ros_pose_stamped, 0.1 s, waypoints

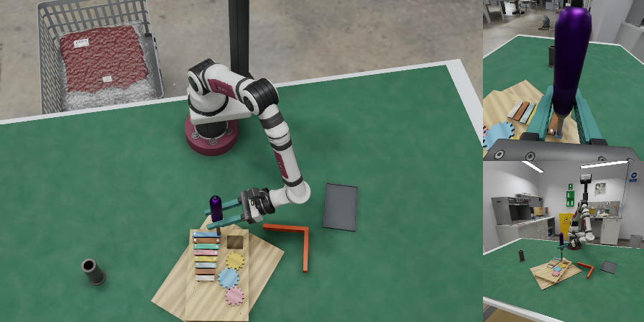R 364 -45 148, 0 -94 -35, -100 0 0, 30. Camera 978 -49 1504, -50 7 -87, 16 99 -1
pose: {position: {x: 0.3642, y: -0.0446, z: 0.1478}, orientation: {x: 0.581, y: -0.580, z: 0.405, w: 0.402}}
gripper: {position: 0.0305}

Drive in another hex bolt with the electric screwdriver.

pose: {position: {x: 0.3642, y: -0.0446, z: 0.1444}, orientation: {x: 0.582, y: -0.580, z: 0.404, w: 0.402}}
gripper: {position: 0.0000}
